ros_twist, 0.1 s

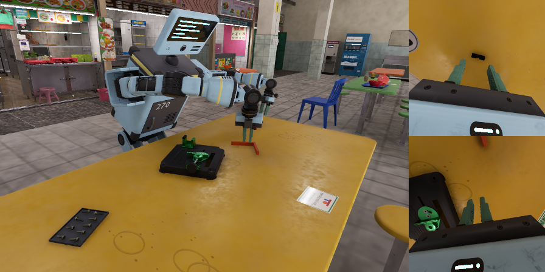R 630 -27 130, -6 15 -99, 91 42 1, 15. L 378 661 71, -10 -16 -98, 84 -55 0, 50. Base. Camera 1120 -975 529, -57 74 -35, 78 62 3

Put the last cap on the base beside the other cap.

right_twist: {linear: {x: 0.000, y: 0.000, z: 0.000}, angular: {x: 0.00, y: 0.00, z: 0.00}}
right_gripper: {position: 0.015}
left_twist: {linear: {x: 0.008, y: 0.011, z: -0.038}, angular: {x: 0.01, y: -0.03, z: -0.07}}
left_gripper: {position: 0.050}
cmd_vel: {linear: {x: 0.000, y: 0.000}, angular: {z: 0.00}}
